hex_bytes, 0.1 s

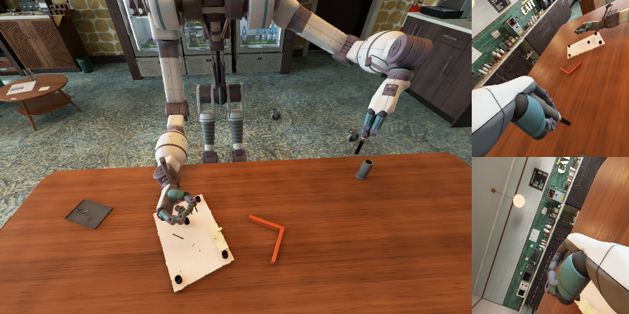R -148 572 363, 87 -20 -45, -45 7 -89, 0, tips 24 49 133, 27 67 135, 9 56 79. L 460 441 601, 11 99 1, 55 -6 83, 5, tips 20 -45 152, 33 -80 156, 8 -60 149. Base. Camera 1487, -1 68 73, 100 2 0

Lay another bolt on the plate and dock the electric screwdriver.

800800800800800800FF58008008008008008008008008007618D28317EF8067B1FFF800800800800800800800800800800800800
